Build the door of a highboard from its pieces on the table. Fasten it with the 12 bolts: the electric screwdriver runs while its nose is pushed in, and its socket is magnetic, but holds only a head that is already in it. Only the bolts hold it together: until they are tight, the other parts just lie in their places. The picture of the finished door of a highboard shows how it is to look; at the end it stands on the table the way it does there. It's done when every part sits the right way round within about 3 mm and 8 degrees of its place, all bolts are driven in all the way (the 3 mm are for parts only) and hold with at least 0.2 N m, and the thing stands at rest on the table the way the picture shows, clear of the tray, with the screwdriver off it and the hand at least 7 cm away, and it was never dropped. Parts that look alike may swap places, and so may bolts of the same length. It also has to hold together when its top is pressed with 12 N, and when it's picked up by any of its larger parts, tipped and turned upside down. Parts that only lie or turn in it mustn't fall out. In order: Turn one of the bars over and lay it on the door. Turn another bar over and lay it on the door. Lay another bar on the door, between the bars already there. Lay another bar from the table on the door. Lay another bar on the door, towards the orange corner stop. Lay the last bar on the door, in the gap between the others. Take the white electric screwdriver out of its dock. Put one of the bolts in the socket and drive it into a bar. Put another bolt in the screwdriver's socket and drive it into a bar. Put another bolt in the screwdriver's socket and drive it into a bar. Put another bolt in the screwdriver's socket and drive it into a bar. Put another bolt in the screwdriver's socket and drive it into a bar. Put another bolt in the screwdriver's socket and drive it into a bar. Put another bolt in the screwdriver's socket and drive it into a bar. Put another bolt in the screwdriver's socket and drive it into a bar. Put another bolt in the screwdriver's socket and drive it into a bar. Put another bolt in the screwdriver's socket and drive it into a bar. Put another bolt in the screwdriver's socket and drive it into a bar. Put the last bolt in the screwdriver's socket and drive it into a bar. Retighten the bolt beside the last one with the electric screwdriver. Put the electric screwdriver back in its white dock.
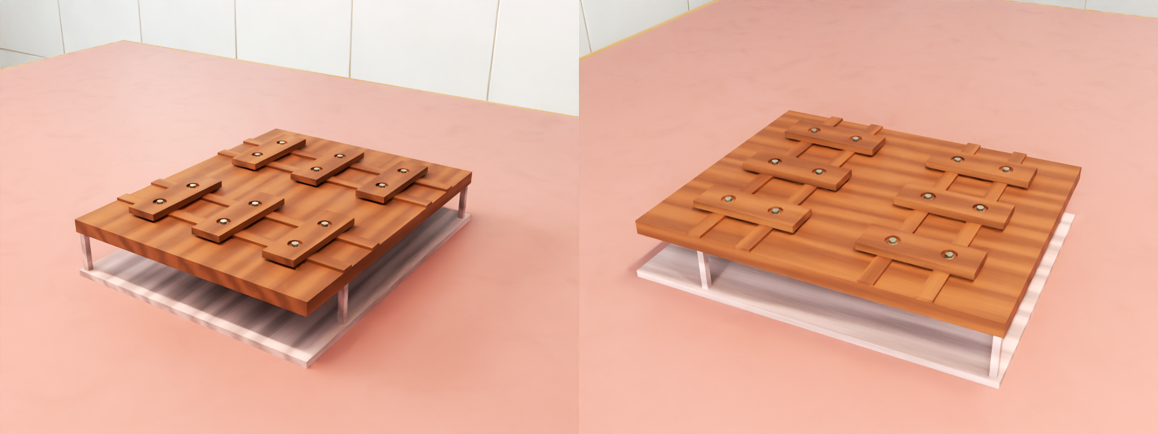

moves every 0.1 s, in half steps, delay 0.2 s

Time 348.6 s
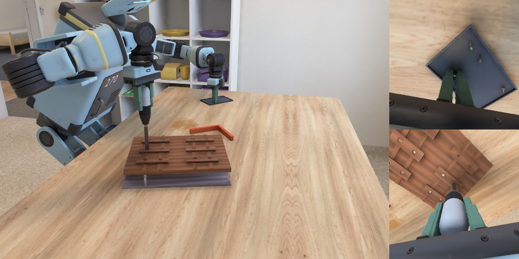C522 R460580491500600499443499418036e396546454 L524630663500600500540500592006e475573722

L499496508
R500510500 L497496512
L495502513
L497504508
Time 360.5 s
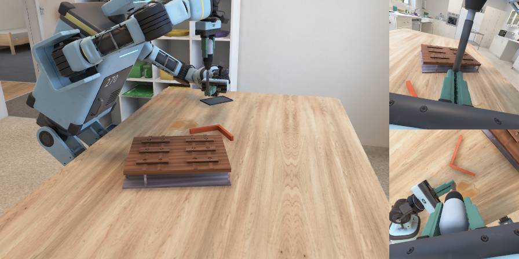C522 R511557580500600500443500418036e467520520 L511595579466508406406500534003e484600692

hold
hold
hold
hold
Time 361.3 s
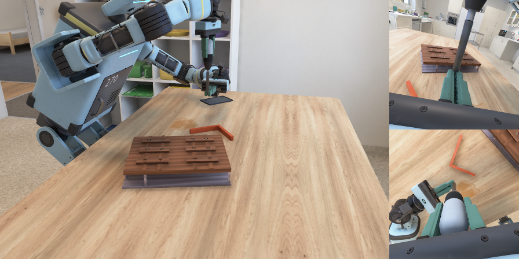C522 R511557580500600500443500418036e467520520 L511595579466508406406500534003e484600692

hold
R498500500
R498498500 L500498500498500500514
R500498500
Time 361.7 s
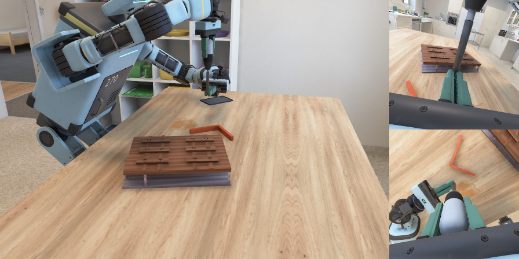C522 R511557580500600500443500418036e467520520 L511595579466508406406500534003e484600692

hold
hold
R498494500 L500502504
R498484498 L506500516
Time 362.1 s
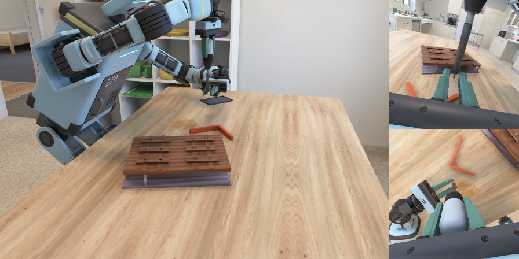C522 R511557580500600500443499418036e467520520 L511594579466507406406500534017e484600692

R499478490 L509500529504500502500
R499486474 L510504543509498505500
R499498454 L510508557519496512497
R499508428 L506516574538494522509e499440564
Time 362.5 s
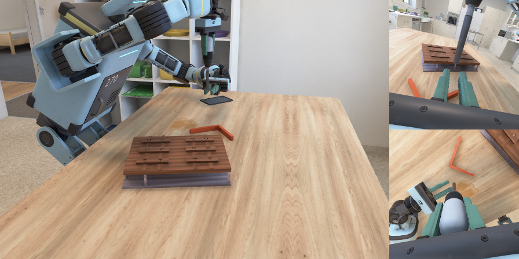C522 R511554577500600500443499418036e466519518 L513594585467509406406497533017e483598696

R499512410 L503522586553492529497
R498514402 L502524594560486532500
R498514402e468512427 L502524598562480532500
R496514400 L503526604561476530500
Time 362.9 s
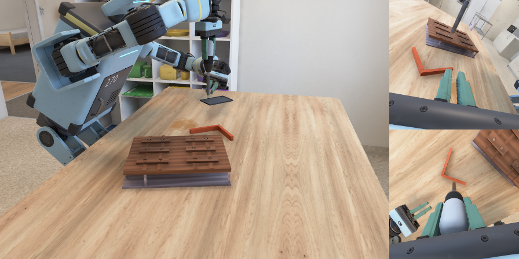C522 R511557558500600500443500418036e462522503 L514599603469536412407468520011e481583711

R496514400 L503526604561472528500
R498516400 L502526602559468526500
R498516398 L503524604559462522503
R498516398 L503524606558460518500
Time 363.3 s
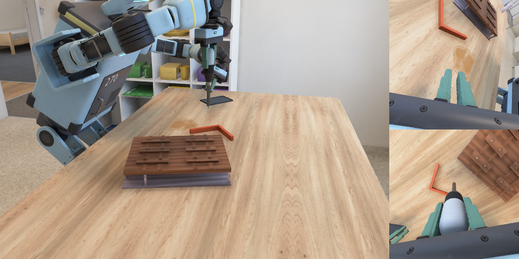C522 R511561536500600500443500418036e454526488 L514604626475567430417448480011e476569722

R498514400e459514454 L505522606556456516497
R496514400 L505522606554452513500
R496514400 L503526604553452507500
R498514400 L504532600553450503500
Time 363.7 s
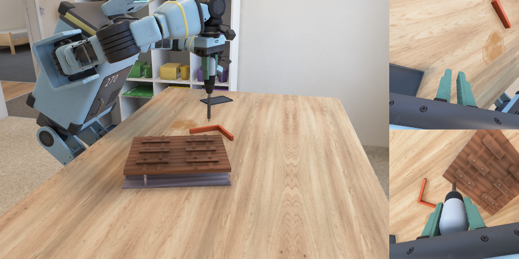C522 R510565514500600500443500418036e445530477 L515610650485589456438457434010e469562729

R498516400 L505540590550450499500
R498518400 L506546578544452496500
R496520404e472510479 L504546560536458494500
R497522416 L502536538524470496500
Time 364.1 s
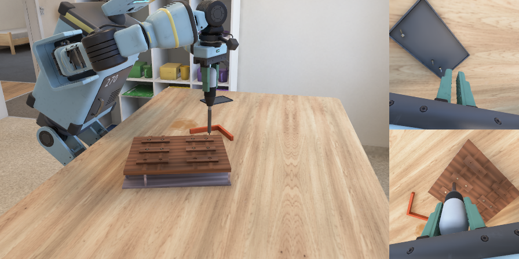C522 R510569491499600500443500418036e438534471 L516618670496599488470487406010e464559732

R497522432 L500522520514484497500
R498518456 L501510508508494497500
R500512476
hold
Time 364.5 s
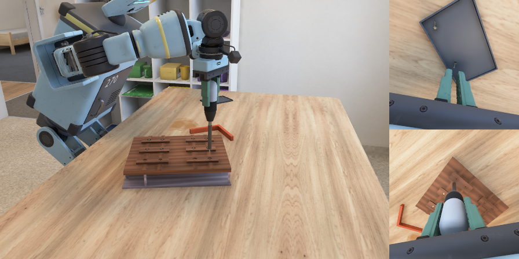C522 R509574476499600500443500418036e435537468 L516623676499600500485500401010e464561732

hold
hold
hold
hold
hold
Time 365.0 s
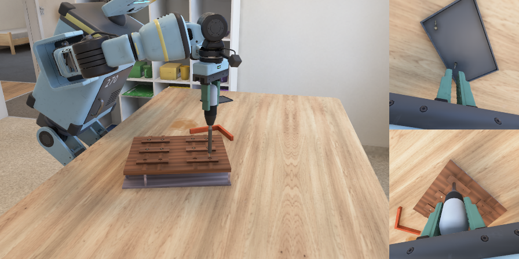C522 R509575475500600500443500418036e435537467 L516623676500600500484500401010e464561732

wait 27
R500502500
R500508500
R500512498
R500512500
R500512500
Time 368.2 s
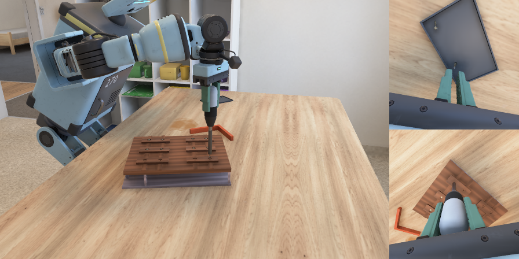C522 R509576475500600500443500418036e434538467 L516623676500600500484500401010e464561732

R500512502
R500514500
hold
hold
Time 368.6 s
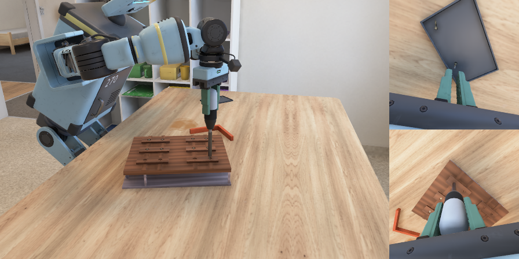C522 R509578475500600499443499418036e434539467 L516623676500600500484500401010e464561732

hold
hold
hold
R500504500e504524498
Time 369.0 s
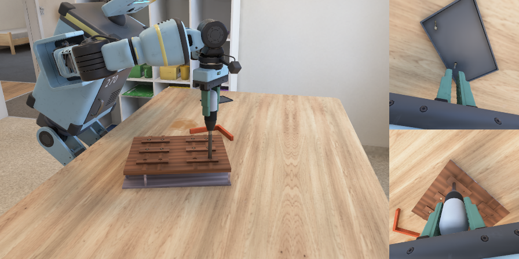C522 R509579475500600500443500418036e434539467 L516623676500600500484500401010e464561732

R500506500
R500508500 L504504500
R500508500 L510510499
R500508500 L516518496
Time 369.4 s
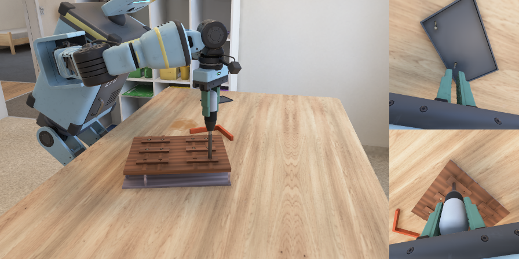C522 R509579475500600500443500418036e435542467 L516624676500600500484500401010e464561732

R500510498 L520524496
L516524498e513504493
R500510500 L508520497
R500510500 L504512498
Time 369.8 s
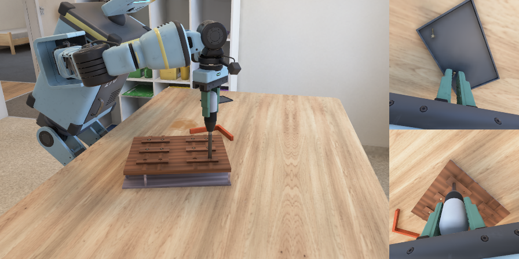C522 R509580475500600500443500418036e435543467 L520628675499600500484500401010e467563730

L500508500
R500512498 L500506500
hold
hold
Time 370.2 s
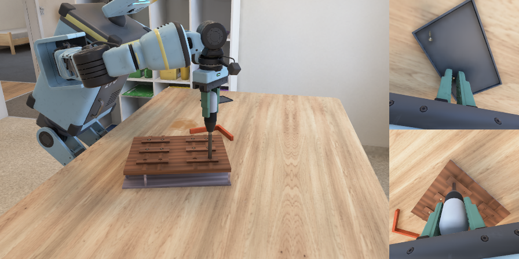C522 R509580475500600500443500418036e435543466 L520630675500600500484500401010e468563730

R500512500
hold
L500500500500500500490
R502512498
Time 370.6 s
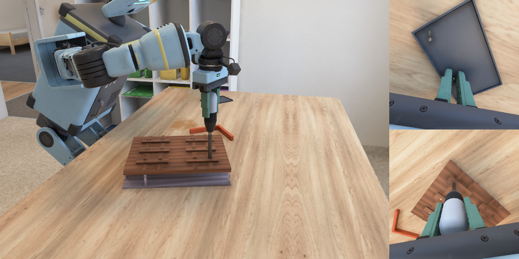C522 R509580475500600500443500418036e435543466 L520630675500600500484500401010e468563730

hold
R500512500
R500512500 L502500498
L504496496
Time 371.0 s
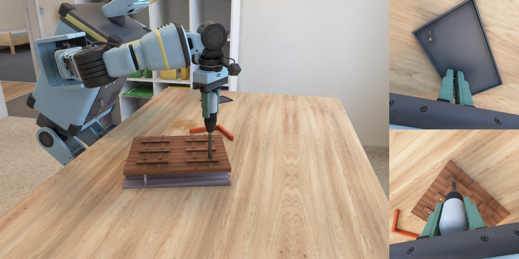C522 R509580475500600500443500418036e435543466 L520630675500600500484500401006e468563730

L507496491
R500512498 L511498487
L513500485
L511502489
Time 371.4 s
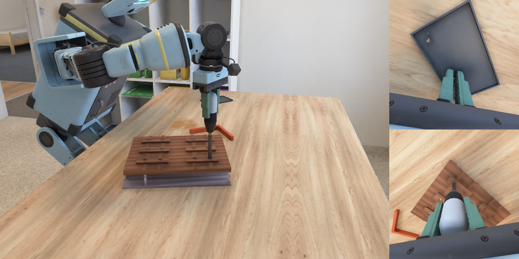C522 R509580475500600500443500418036e435543466 L521630674500600500484500401006e469564729

R500514500 L506504495
hold
L500502498500500500514
L500500498500500500506
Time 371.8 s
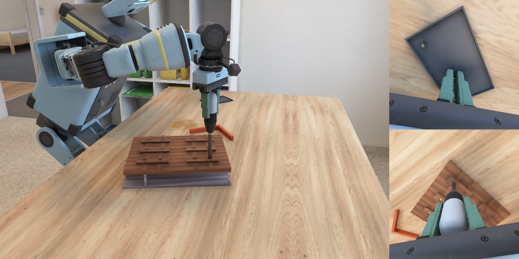C522 R509580475500600499443500418036e435543466 L523630672500600500484500401006e471564728

hold
hold
L500500500
L492500501
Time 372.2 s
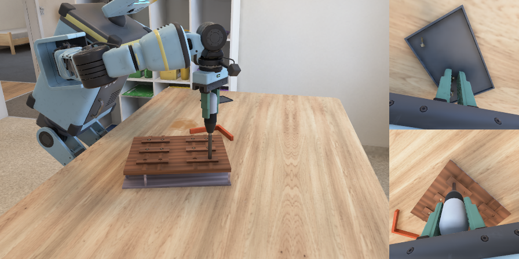C522 R509581475500600500443500418036e435544466 L522630672500600500484500401012e471564728

L486498501
L484498502
L484500502
R500512498
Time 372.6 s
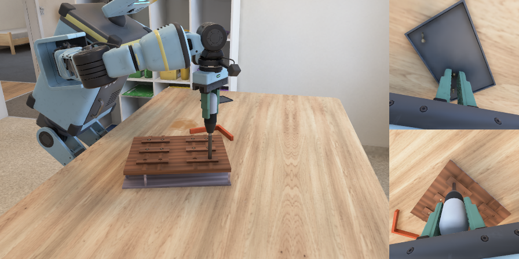C522 R509581475500600500443500418036e435544466 L520630672500600500484500401012e469564729

L498500500
R500514498
hold
hold
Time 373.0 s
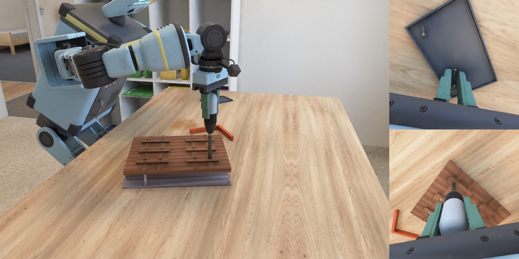C522 R509581475500600500443500418036e435544466 L518630673500600500484500401012e468563730

hold
hold
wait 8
L498502500
L498504500
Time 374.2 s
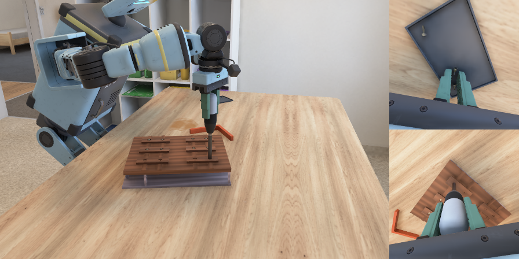C522 R509581475500600500443500418036e435544466 L518630673500600500484500401012e468563729

hold
L500502500
L500502500500500500488
hold
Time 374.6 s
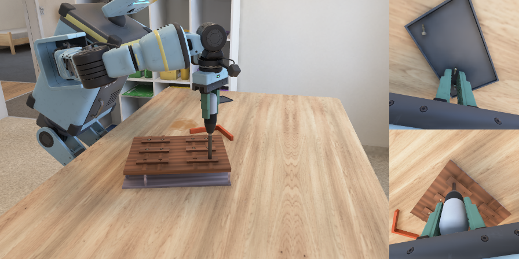C522 R509581475500600500443500418036e435544466 L518631673500600500484500401012e468563730

hold
hold
hold
hold
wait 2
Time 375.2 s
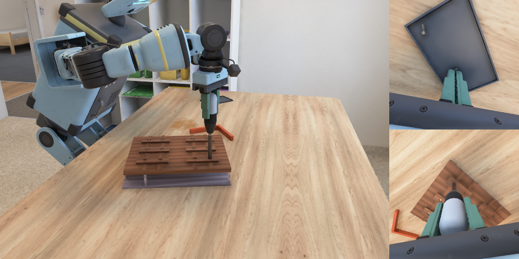C522 R509581475500600500443500418036e435544466 L518631673500600500484500401002e468563730

hold
L502500498500500500509
hold
hold
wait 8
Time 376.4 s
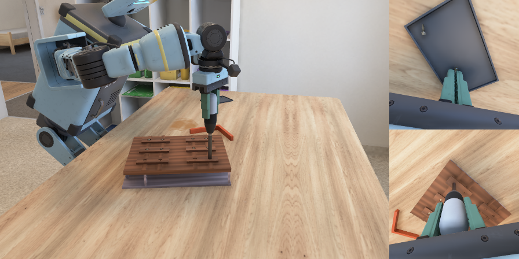C522 R509581475500600500443500418036e435544466 L518631673500600500484500401003e468563730

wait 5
R500510500 L500494500
R500504500 L500482500
R500494500 L501466494496506502500
R500486500 L500454484488514505500
R501478510 L499448466479526506500
R501468528 L494444442467540507500
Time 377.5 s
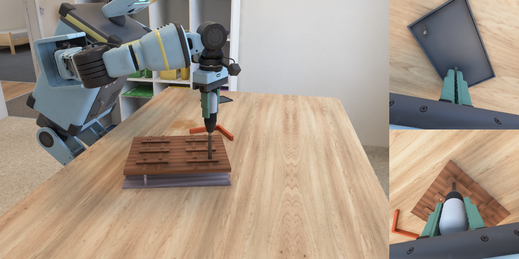C522 R509580475500600500443500418036e435543467 L518625672499600498481498402003e467562730

R502466554e511480509 L490448423456550506500
R504474576 L491458408452552503500e517502488
R505476590e522480518 L492470400449550497500
R504480596e523468524 L489478395447548495500e524528479
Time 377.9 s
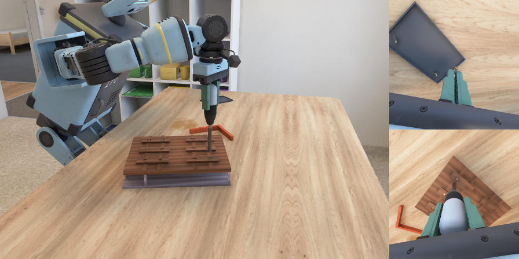C522 R510573483500600500443500418036e438540469 L517613658490596473452471417003e470560728

R508466598 L491474392447546489500
R504478598 L487482391446544485500
R506472600e534476535 L491476390444540482500
R504478598e530464539 L491478390442536480500
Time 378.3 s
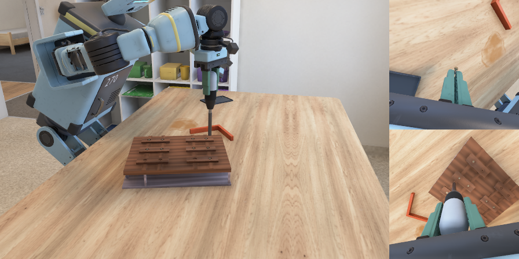C522 R511569504500600499443499418036e444534475 L515608634479580443426450456003e476567723

R504474600e529458545 L491476392441532476500
R504474600 L491476394441530474500
R506472598 L493474396439526472500
R506476596e536476557 L493476394439522470500
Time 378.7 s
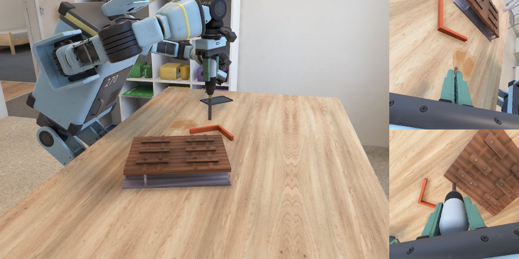C522 R512564526500600500443499418036e452527485 L513603610472554421411454501003e482579713

R506476598 L492478400443516470500
R506474598 L493476412447510469500
R504476600 L495480430455506474500
R504474600 L495486452470502483500
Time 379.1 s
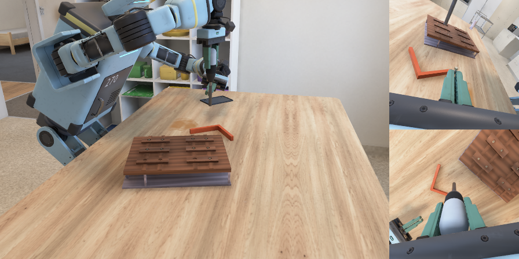C522 R513559548499600500443499418036e460522499 L511597588467522408406483530003e484595698

R504476594e522476574 L497492474485500491500
R501476586 L499496490494500497500
R501480568
R500488544
